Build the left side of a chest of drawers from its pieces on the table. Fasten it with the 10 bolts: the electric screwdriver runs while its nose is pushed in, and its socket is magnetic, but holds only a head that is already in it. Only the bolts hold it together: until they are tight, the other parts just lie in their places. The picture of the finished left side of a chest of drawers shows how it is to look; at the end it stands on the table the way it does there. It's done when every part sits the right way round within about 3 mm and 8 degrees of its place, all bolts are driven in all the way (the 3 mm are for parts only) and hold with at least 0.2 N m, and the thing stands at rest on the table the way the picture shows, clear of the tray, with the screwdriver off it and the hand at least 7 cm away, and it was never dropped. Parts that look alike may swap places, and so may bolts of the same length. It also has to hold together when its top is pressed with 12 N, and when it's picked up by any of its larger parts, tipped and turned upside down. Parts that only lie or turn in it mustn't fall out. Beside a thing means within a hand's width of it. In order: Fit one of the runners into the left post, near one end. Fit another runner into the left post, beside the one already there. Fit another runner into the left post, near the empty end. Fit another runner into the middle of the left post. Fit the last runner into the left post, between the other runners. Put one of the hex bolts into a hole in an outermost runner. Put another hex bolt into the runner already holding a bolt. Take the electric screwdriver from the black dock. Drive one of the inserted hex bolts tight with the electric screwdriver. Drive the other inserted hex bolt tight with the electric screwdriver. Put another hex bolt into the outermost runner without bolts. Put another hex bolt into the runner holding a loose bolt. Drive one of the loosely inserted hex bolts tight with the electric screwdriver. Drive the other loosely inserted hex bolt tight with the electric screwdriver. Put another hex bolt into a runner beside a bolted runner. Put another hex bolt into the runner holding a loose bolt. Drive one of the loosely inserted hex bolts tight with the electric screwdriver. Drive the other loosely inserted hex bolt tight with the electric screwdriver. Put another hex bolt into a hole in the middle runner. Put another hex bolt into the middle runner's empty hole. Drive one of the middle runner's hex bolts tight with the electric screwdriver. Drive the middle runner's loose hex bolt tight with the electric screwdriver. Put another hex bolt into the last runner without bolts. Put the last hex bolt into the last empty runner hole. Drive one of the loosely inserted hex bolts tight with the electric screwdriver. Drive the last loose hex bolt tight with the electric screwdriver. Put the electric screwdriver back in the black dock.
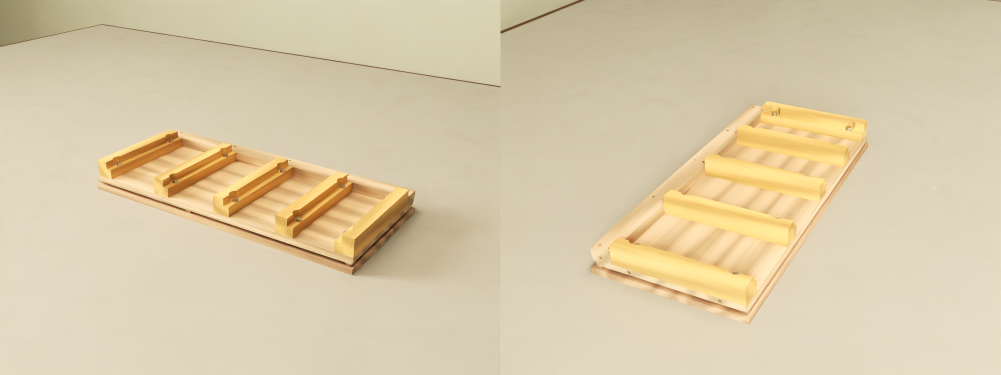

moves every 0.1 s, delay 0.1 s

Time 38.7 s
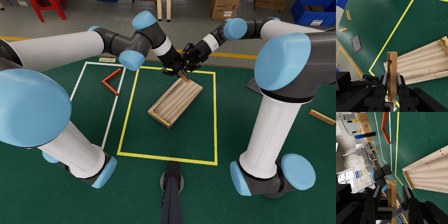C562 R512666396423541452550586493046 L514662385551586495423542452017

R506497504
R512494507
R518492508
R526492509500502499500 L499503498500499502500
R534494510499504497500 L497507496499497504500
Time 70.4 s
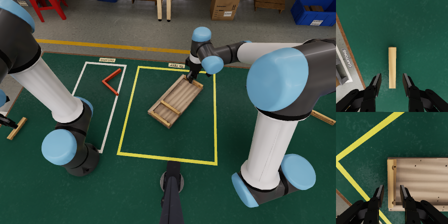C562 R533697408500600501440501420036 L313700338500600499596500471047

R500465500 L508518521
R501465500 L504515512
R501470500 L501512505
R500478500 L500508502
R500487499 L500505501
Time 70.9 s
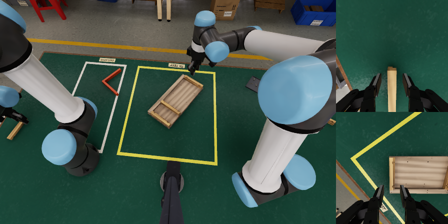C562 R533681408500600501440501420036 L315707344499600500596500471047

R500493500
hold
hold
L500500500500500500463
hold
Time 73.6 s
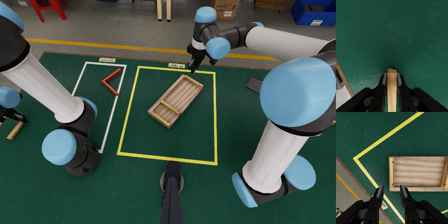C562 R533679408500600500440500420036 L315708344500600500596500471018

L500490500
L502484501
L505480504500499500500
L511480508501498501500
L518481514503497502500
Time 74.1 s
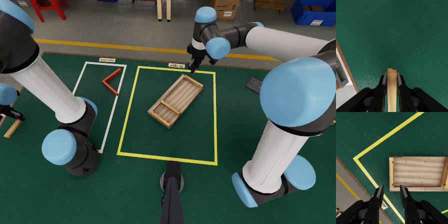C562 R533679408500600500440500420036 L317700345499600500596501471018

L526484521504496503500
L532489527505495504500
L538491531506494504500
L540493533507494503500
L540492533508495502500
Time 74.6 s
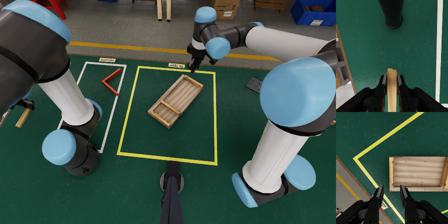C562 R533679408500600500440500420036 L333693359491599508598511481018

L541491532509495502500
L541491530509495501500
L541491527509495500500
L543490524510495499500
L545490521510495498500
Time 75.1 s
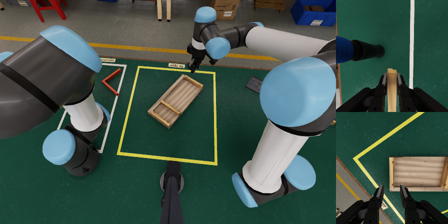C562 R534679408500600500440500420036 L356688376486596523598516493018

L546491518511495497500
L549491515511496496500
L552491514511496495500
L552492513510497493500
L551492513510497492500
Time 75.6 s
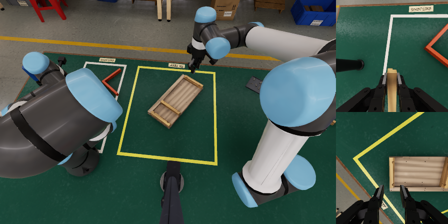C562 R533679408500600500440500420036 L383683385488591540599511505018

L551492513510497491500
L550492514510498491500
L549492513509499490500
L550491512509499488500
L550490512508499487500
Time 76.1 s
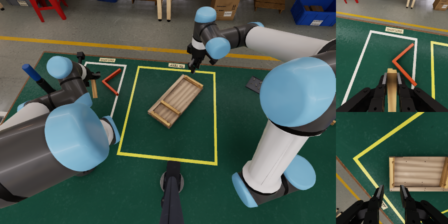C562 R533679408500600500440500420036 L410678393499583555599493511018

L551490514507500487500
R500499499500501501500 L551490514506500486500
R499496497500502503500 L552490513506501485500
R498491494499503505500 L552490511505501485500
R496486490498504507500 L551491509504502485500
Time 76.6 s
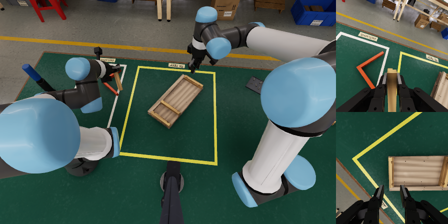C562 R533678407497600500438498422036 L438672400518574565594468510018

R495481486497506509500 L552491506503502484500
R494476483496507512500 L554491502502503483500
R493472481496508514500 L554491498501503484500
R491471479495509515500 L551491493500504484500
R491471479495509515509 L550492490499504484500
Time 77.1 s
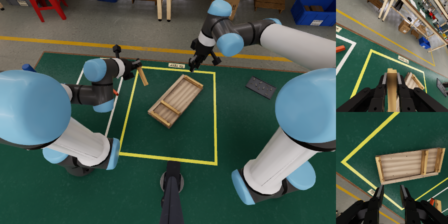C562 R530665398477597496431481431036 L467667401540563566582443506018

R491471479495509515500 L552492490498505484500
R491474481495509514500 L552493491496505484500
R491480484496508512500 L551494491495506484500
R491488486496506510500 L547494490495506485500
R492495491497503507500 L538494491496505488500
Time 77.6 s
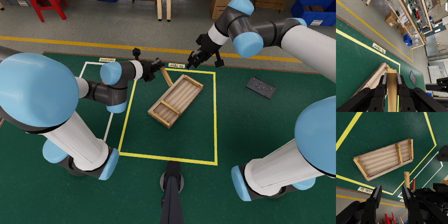C562 R525652387453588495428458445045 L496663396562553559562422504018

R493500495498502504500 L530496493497504490500
R495503498 L521497496498503493500
R497504500500500501500 L512498498499502496500
R499503500 L504499500
L501500501
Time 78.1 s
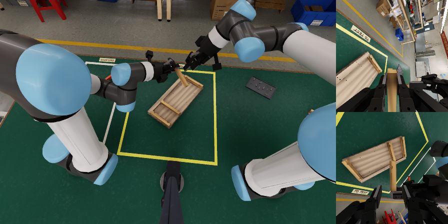C562 R522653386448585494429453448045 L508661393571546553552415505018

R500500500
hold
hold
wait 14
R499501500
R498504499
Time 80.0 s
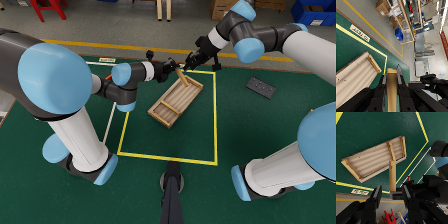C562 R522653386448585494429453448045 L508661393571546553552415505018

R496507499500500500491
R493510499501499500500
R491513499
R490515498
R491514498
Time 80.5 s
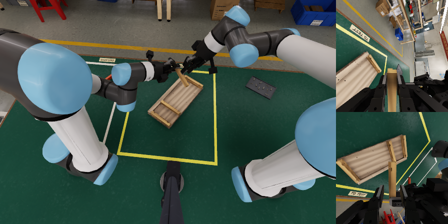C562 R518659385448585494429454447036 L508661393571546553552415505018

R493512499501500501500
R494508499
R496505499
R498503500
hold
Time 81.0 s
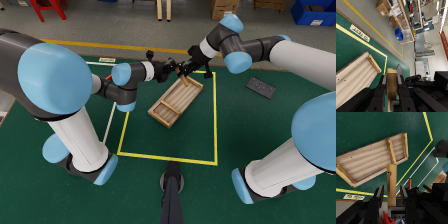C562 R515663384448585495430453446036 L508661393571546553552415505018

hold
R500500500500500500474
hold
hold
hold
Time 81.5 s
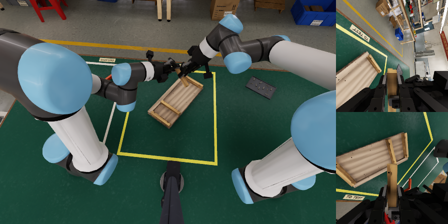C562 R515663384448585495430453446018 L508661393571546553552415505018

hold
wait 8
L500500500500500499528
hold
hold
hold
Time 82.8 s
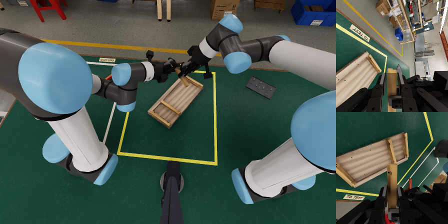C562 R515663384448585495430453446018 L508661393571546553551414505046

hold
L498499499
L495497496
L491493493
L486490490499500501500
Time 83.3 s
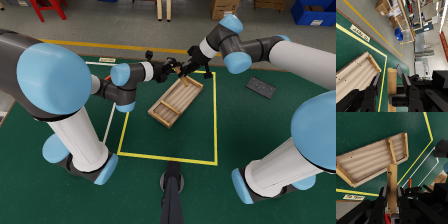C562 R515663384448585494430453446018 L507660392572546553551414505046

R500501500500499499500 L480490489498500503500
R500504499501498497500 L473492489497500504500
R500510498501497495500 L469495491495500506500
R500515497502495492500 L467499493493500510500
R500521497503493489500 L464503494492500513500
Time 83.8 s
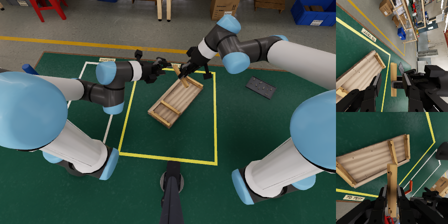C562 R516666384453588494429458443018 L493656386568554550557419510046

R500525497504492486500 L464506495490500514500
R499529496504491485500 L463507497489499515500
R499530496504491484500 L463506498489499516500
R499530495504491484500 L466505498490500515500
R499528495505491485500 L472505498492500513500
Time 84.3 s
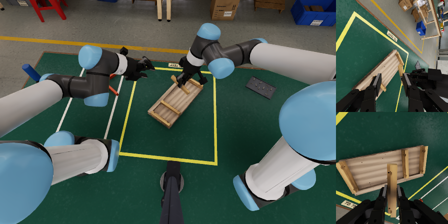C562 R515681382479597494432481429018 L473660384552577538575438523046

R500527496504492487500 L480505499494500510500
R501527496503494489500 L487503500496499507500
R501525497502495492500 L493502500497500504500
R500520499502497496500
R499514499501499498500
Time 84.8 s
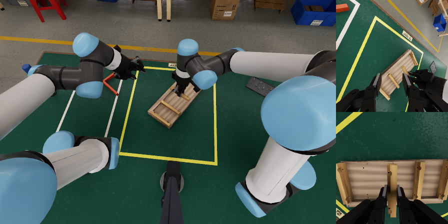C562 R515696380499600498440498420018 L465661383542585531582450527046

R499508500
R500504500
hold
hold
hold
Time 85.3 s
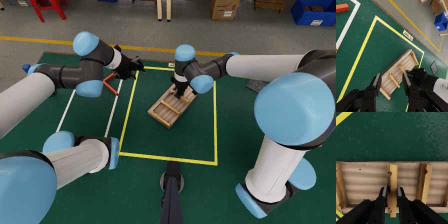C562 R515699380500600499440499420018 L465661383542586531582450527046

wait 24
R500502500501500500500
R500504499
R500506499
R500507501
R499506502
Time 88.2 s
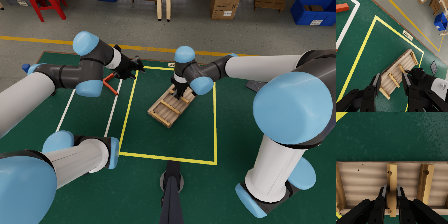C562 R515701380500600500440500420018 L465661383542586531582450527046

R498505502
R499505501
R500504500
R499503500
R499503500
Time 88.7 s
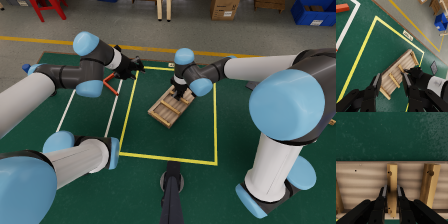C562 R515704380500600500440500420018 L465661383542586531582450527046

hold
hold
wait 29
R500502500500500500518
hold
hold
